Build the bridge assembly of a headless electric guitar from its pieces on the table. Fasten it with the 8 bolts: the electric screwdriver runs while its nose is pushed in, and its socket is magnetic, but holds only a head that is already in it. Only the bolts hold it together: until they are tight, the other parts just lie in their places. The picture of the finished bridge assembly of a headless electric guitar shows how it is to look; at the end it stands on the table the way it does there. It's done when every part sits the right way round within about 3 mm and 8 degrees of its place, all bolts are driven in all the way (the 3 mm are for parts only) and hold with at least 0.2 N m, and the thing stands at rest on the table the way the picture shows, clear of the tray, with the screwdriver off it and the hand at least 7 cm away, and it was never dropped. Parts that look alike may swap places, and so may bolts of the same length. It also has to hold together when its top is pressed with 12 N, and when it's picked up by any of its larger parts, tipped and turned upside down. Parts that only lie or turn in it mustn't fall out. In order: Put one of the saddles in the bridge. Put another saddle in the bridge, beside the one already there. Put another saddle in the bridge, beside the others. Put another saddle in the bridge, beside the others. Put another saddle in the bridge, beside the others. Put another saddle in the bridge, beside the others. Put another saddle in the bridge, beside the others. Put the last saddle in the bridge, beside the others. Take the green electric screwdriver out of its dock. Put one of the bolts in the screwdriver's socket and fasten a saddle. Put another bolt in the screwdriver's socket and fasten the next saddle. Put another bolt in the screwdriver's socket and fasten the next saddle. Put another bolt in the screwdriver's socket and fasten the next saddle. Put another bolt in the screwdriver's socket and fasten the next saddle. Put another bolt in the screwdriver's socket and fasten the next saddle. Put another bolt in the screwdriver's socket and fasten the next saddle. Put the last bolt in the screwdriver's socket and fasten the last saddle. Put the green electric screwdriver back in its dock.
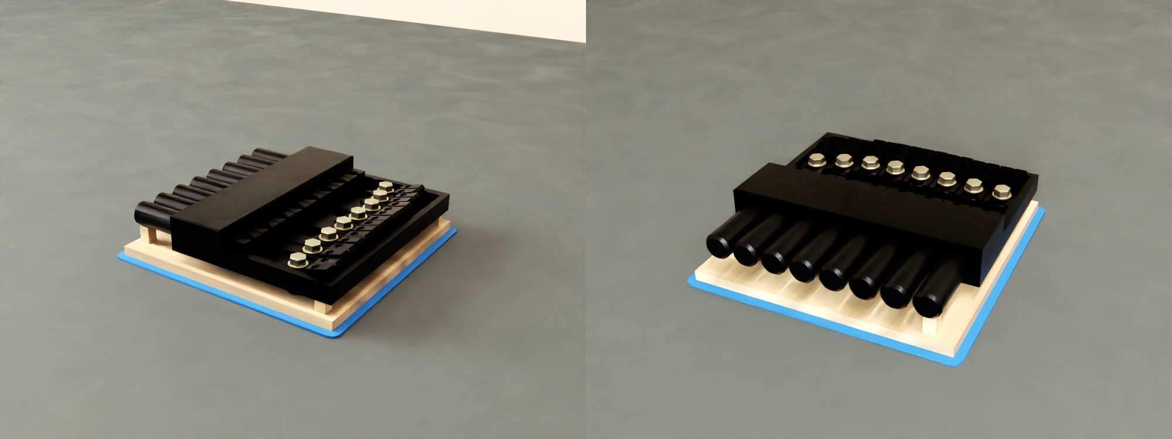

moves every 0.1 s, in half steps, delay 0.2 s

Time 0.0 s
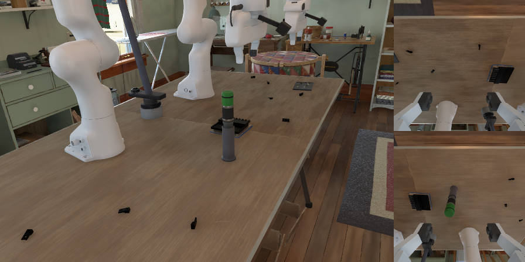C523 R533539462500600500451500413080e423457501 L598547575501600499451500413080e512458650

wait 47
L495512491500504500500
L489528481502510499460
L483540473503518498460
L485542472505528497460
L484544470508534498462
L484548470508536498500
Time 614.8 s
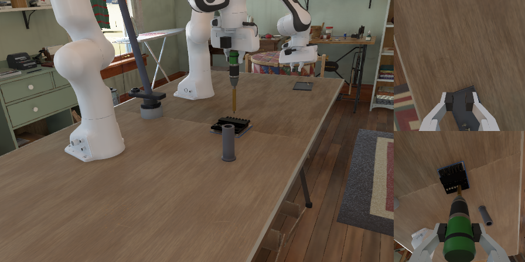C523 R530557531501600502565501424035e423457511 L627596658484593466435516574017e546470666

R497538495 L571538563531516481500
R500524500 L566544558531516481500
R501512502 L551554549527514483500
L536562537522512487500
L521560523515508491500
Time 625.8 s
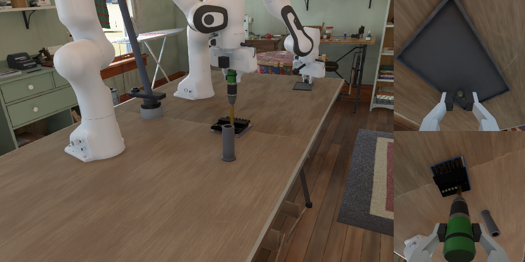C523 R529570529500600501565501424035e430458509 L647617677500600500452500588017e563486665

hold
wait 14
R500498500 L500504500
R500494500 L501508502
R500488500 L501510502
R500484500 L501508502
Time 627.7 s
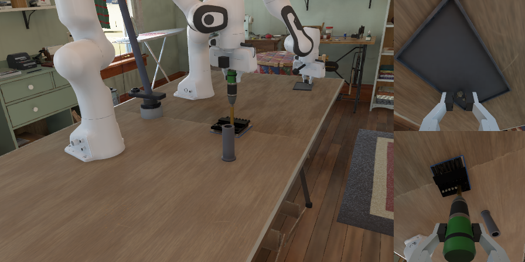C523 R529570529500600501565501424035e429458509 L647618677500600500452500588017e564487665

R502482499 L500506500
R502486499 L501504502
R502484499 L501502502
R500480500 L500502500
R500476500 L500504500
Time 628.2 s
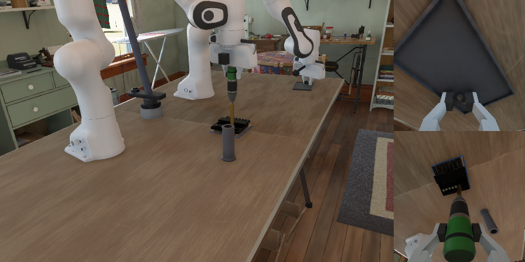C523 R530567529500600501565501424035e427458510 L648619678500600500452500588017e565488665

R501474502 L500504500
R503476501
R500482500
R500488500
hold
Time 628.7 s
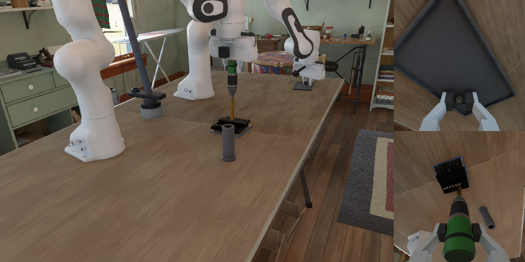C523 R530561529500600501565501424035e424457510 L648620678500600500452500588017e565488666

R500498500
L500500500500500500491
hold
hold
hold
hold
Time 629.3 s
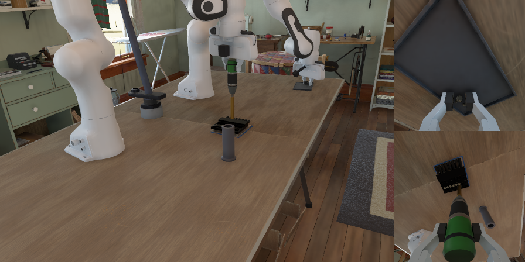C523 R530561529500600501565501424035e424457510 L648620678500600500452500588010e565488665

hold
L500500500500500500497
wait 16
L497498499
L491498496
L487498494
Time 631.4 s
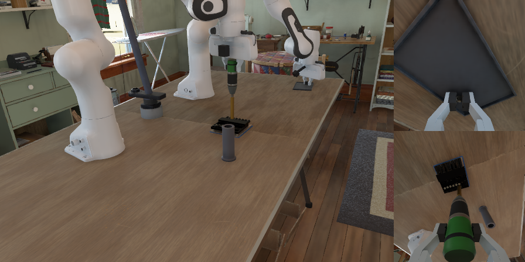C523 R530561529500600501565501424035e424457510 L648620678500600500452500588008e565488665

L486500492500502500500
L489500493
L492502495500502500500
hold
hold
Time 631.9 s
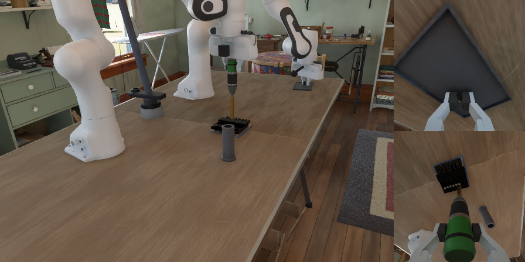C523 R530561529500600501565501424035e424457510 L644620676500600500453500588008e564486665

L500500500500500500505
hold
hold
hold
hold
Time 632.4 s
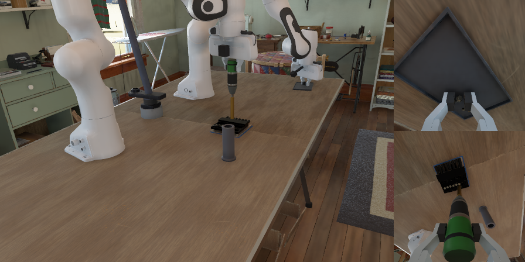C523 R530561529500600501565501424035e424457510 L644620676500600500453500588013e564486665

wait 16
L502500499500502500500
L507496500500514500500
L513490502500526500500
L514490503500532500500
L511496503500534500500
L509502504500530500500
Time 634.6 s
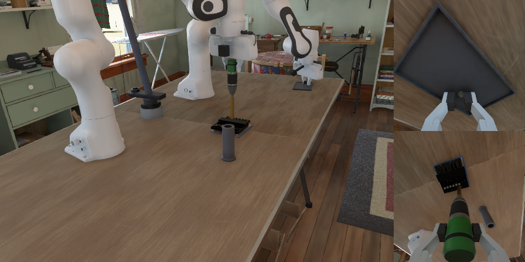C523 R530561529500600501565501424035e424457510 L647618676500600501471499596013e563486667

L511502503500528500500
L511502503498526501500
L508502502498522501500
L505504501499512498500
L500508500
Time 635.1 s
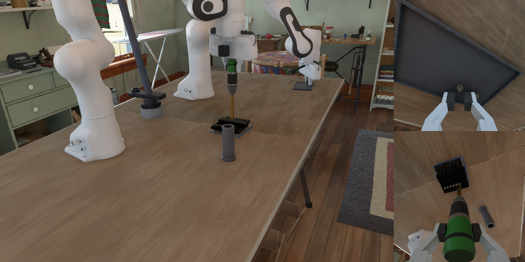C523 R530561529500600501565501424035e424457510 L649619677500600500494500600013e565488670

L497510502500500500500
L500506500
L502502499
L500502500
L500502500
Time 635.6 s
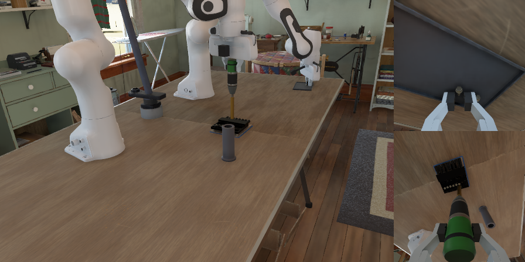C523 R530561529500600501565501424035e424457510 L649620677500600500496500600013e565489670

L500502500500500500487
hold
hold
hold
hold
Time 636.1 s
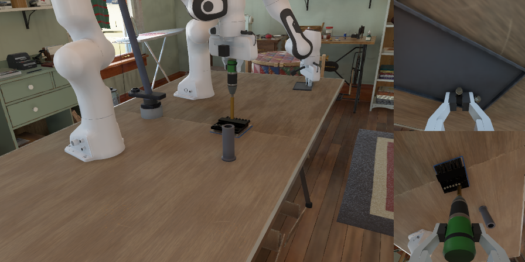C523 R530561529500600501565501424035e424457510 L649621677500600500496500600003e565489670

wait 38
L499490498
L498472497
L491450489496496500500
L479434477490492503500
L463432462488488507500
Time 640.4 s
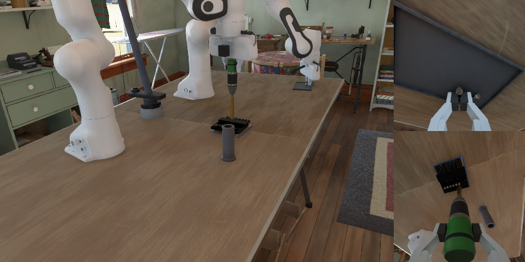C523 R530561529500600501565501424035e424457510 L649617676500600500495500600003e562486670

L447442448483484510500e452450490
L436456441478478513500
L429466437474476516500
L426474435473476517500
L427480430474476518500
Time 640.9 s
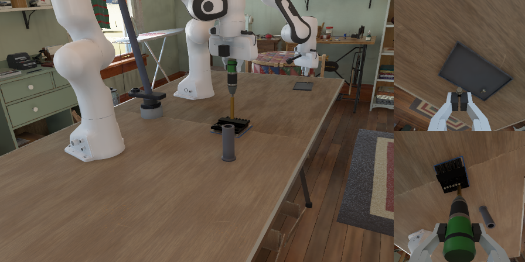C523 R530561529500600501565501424035e424457510 L636602664495599484479514597003e549473668

L432482426475476520500
L435484427476478522500
L435484427474478523500
L434484425475478524500
L432484426475480524500
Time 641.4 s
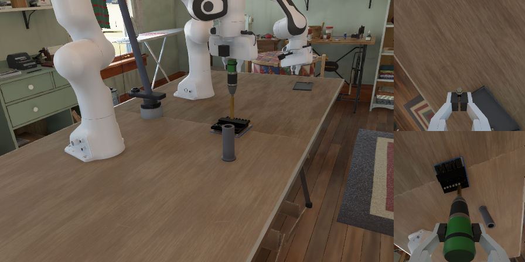C523 R530561529500600501565501424035e424457510 L618597646485591460455530584003e540467666

L428488427476480526500
R501488502 L428490427476480526500
R503468505 L432490426479482527500
R510446513 L435492427477482528500
R519430528 L437492426477484528500
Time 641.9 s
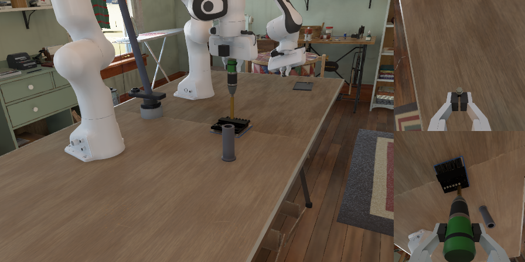C523 R530559530500600501565501424035e423457510 L599593627477575439433533566003e534464663

R530424545 L437492426478484530500
R540426558 L437490426479486531500
R545434566 L436492424479486531500
R546440573 L435494420479488531500
R546446575501500497500 L437496419479488531500
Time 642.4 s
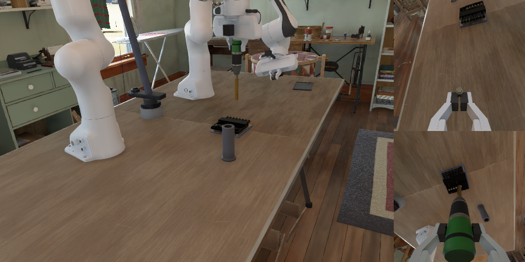C523 R538540542500600501565501424035e426458511 L581591605469553421415522548003e533463660

R547456577 L442498423479490534500
R549462580 L449496428479492531500
R553470580 L460494433483494526500
R552476583 L469494444487496522500
R552488583 L478496455492498514500
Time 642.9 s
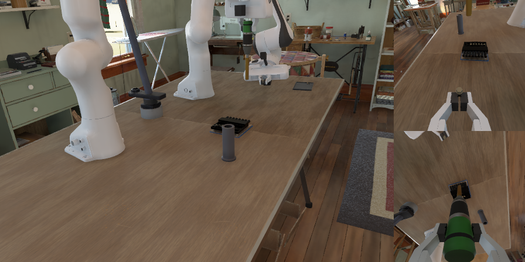C523 R550529561501600501565500424035e442462512 L567590587465531411408506538003e540467657

R547506574 L487498471495498508500
R535528551 L494498487498498504500
R523542526501500497500
R511542510 L500500500
R504530502
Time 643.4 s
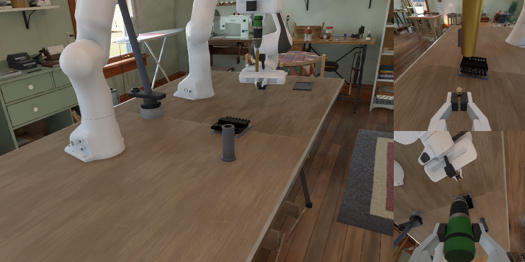C523 R561531578501600501565500424035e458472517 L563589579465523409407500536003e543468656

R500514500
R499500498
hold
hold
hold
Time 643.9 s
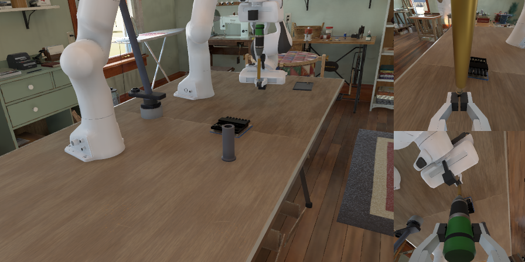C523 R562536579502600501565500424035e459472517 L563589579465523409407500536003e543468656

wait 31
R500502500
R503508501
R503510501
R503508501 L500498500
R500506500
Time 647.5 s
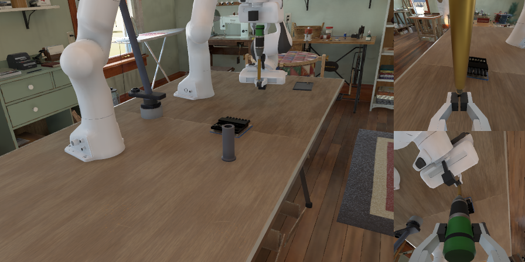C523 R563538579502600501565500424035e460473517 L563589578465523409407500536003e543468656

hold
R500504500
R500504500
R500504500500510500500
R500502500500526500500
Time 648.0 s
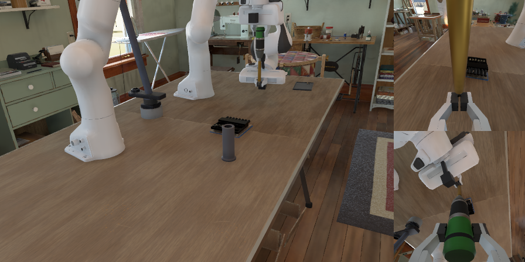C523 R563539579502600501565500424035e460473517 L563589579465523409407500536003e543468656

R500502500500536500500
R499502498500536500500
R499502498500536500500
R500502500500536500500
R500502500500536500500
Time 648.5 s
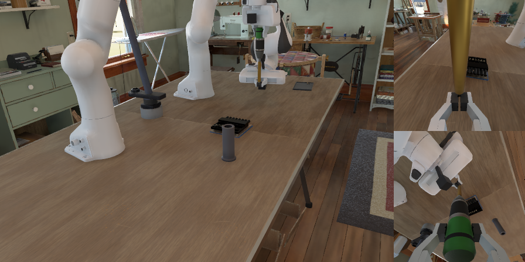C523 R563540579502600501539500408035e459472517 L563589578465523409407500536003e543468656

R500502500500536500500
R500502500500536500500
R500502500500536500500
R499500498501536502500
R500500500500536500500
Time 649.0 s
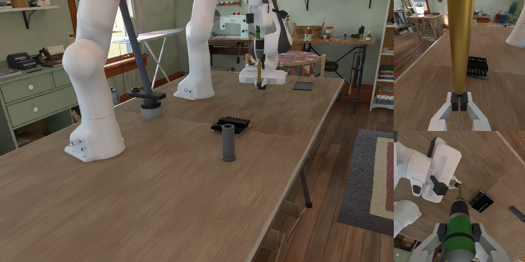C523 R563540579503600500502500400035e459472519 L563589578465523409407500536003e543468656

R500500500500536500500
R500498500500536500500
R500498500500536500500
R498496501500536500500
R500498500500522500500
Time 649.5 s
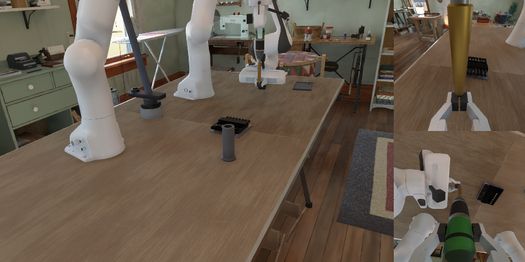C523 R563540579503600499471500404035e458472520 L563589578465523409407500536002e543468656

R500500500500504500500
R500500500500492500500
R500498500501490502500
L500500500
R498500501500502500500
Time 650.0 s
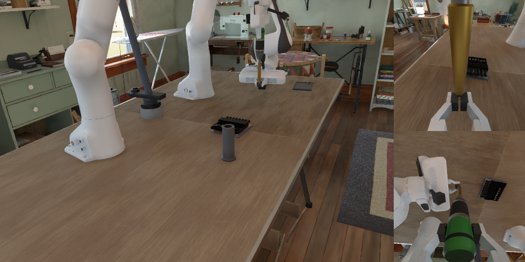C523 R563540579502600499466500406035e458472520 L563589578465523409407500536003e543468656

R498500501
R500500500500502500500
hold
hold
hold
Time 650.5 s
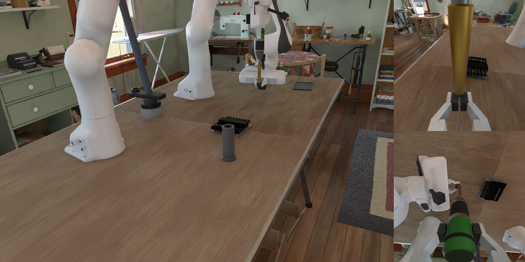C523 R563540579503600499464500407035e458472520 L563589578465523409407500536003e543468656

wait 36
L500500500500500500515
L500500500500500500508
hold
hold
hold
L505500516
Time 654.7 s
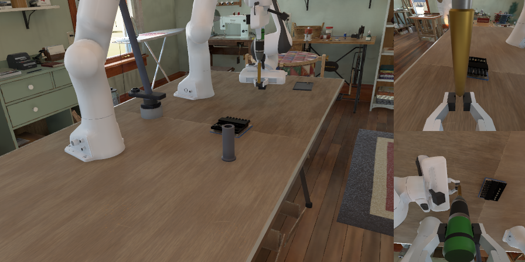C523 R563541579503600499464500407035e458472520 L563589578465523409407500536011e543468656

R500496500 L512498535
R491498489 L526498554504500502500
R482500474 L536500567509500504500
R472502454 L544502569517496509500
R462502437 L545502564523494512500
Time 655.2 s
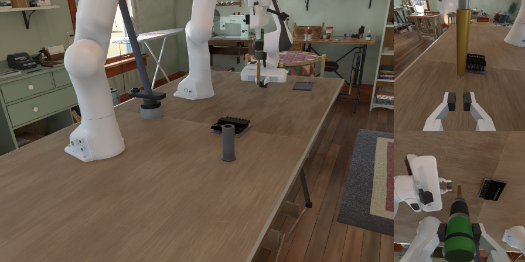C523 R561541576503600499464500407035e456470519 L568589589465525410407497536011e541467659

R455504422 L549502562529494513500
R453508414 L551504565533492513500
R450512413 L550502568534490514500
R449512416 L552500567534488514500
R449514419 L555498567533486513500
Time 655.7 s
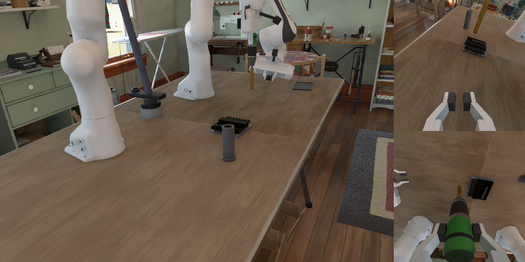C523 R549543556503600500464501407035e440462512 L580590607467544416406477525011e536464662

R452518417 L555500567535484512500
R454528420 L558502565535484512500
R457538421 L562504563534484510500
R462550437 L563504562534482510500
R471556452 L563504562533482508500
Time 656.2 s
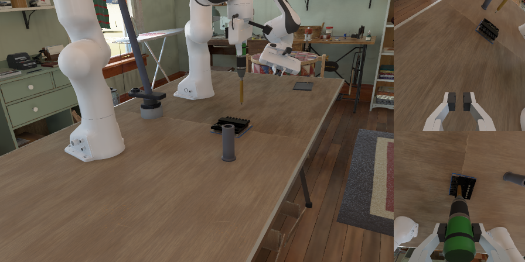C523 R537551535503600499464501407035e426457510 L596590625472564429408462502011e534464663

R481556472 L562506563533480508500
R491550489 L562506563532480506500
R496540498 L561510562532478506500
R497530499 L558518561531478505500
R498514501 L558516561532476502500
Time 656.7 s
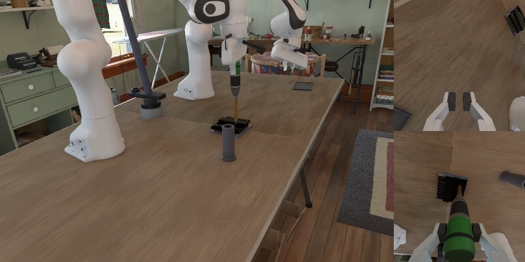C523 R532565528503600499464500407035e428458509 L612591642478581446413458472011e538466665

L562510563532476502500
R500498500 L562508560532476502500e524514509
L558514561529474501500
L557520559529474499500
L557524556529474499500
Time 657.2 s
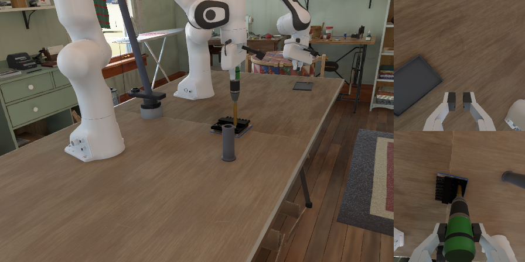C523 R532567528503600499464500407035e429458509 L628594659486593465424467443011e545469667

L559526555528474497500
L560526557527474495500
L558534554526474493500
L554542551526474493500
L546552542522478494500
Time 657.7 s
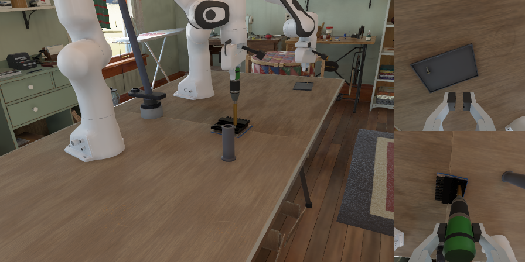C523 R532567528503600499464500407035e429458509 L645602676495599489443489419011e554477666

L537556531516484492500
L523558519511490496500
L512550509
L505534501
hold
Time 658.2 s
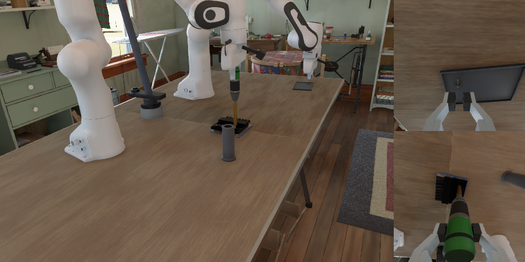C523 R532567528503600499464500407035e429458509 L652614682499600500452499412011e565488665

hold
hold
L499502498
hold
hold
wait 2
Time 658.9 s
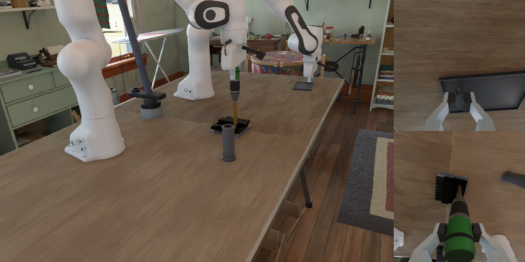C523 R532567528503600499464500407035e429458509 L652616682499600500452499412011e565489665

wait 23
R501498502
R501500502
hold
R500502500
R502502499
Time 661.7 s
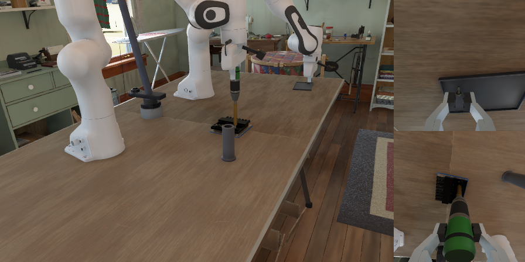C523 R532567528503600499464500407035e429458509 L652616682499600500452499412011e565489665

R500504500
hold
hold
hold
hold
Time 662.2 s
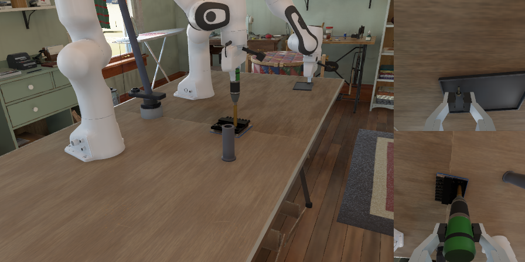C523 R532568528503600499464500407035e430458509 L652616682499600500452499412011e565489665

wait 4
R502500499
hold
R502502499
R500502500
R500504500
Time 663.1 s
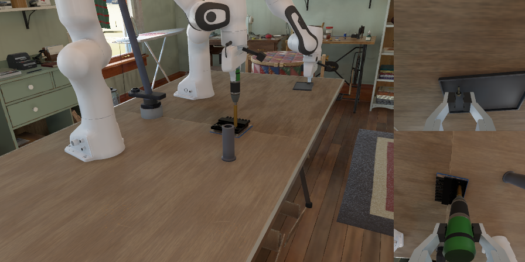C523 R532568528503600499464500407035e430458509 L652616682499600500452499412011e565489665

R500504500
hold
hold
hold
hold
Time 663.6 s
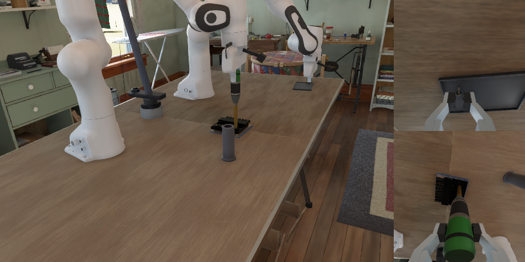C523 R532569528503600499464500407035e430458509 L652616682499600500452499412011e565489665

hold
R500502500
hold
hold
hold
R500500500
R500498500
R500496500
R500494500
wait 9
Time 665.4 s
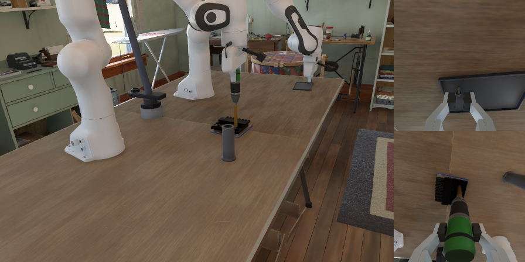C523 R532569528503600499464500407035e430458509 L652616682499600500452499412011e565489665

R498498501
hold
R499500503
R500502500
R500504500
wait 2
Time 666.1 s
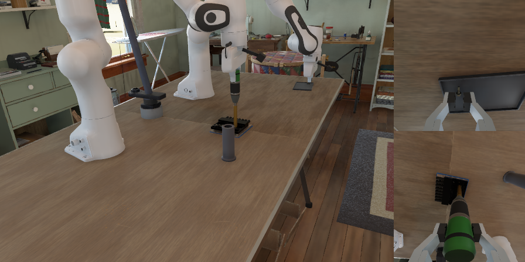C523 R532569528503600499464500407035e430458509 L652616682499600500452499412011e565489665

R500500500
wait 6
R500504500
R500506500
R500508500
R500510500
hold
hold
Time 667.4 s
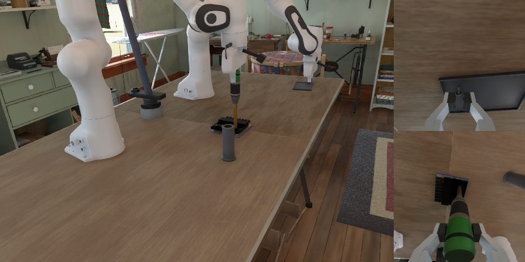C523 R532570528502600499464500407035e431458509 L652616682499600500452499412011e565489665

hold
hold
hold
R498508501
hold
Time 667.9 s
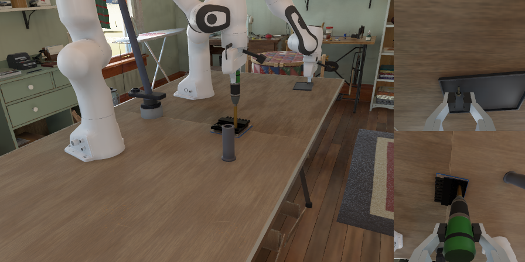C523 R532570528502600499464500407035e431458509 L652616682499600500452499412011e565489665

hold
hold
R500508500
hold
hold
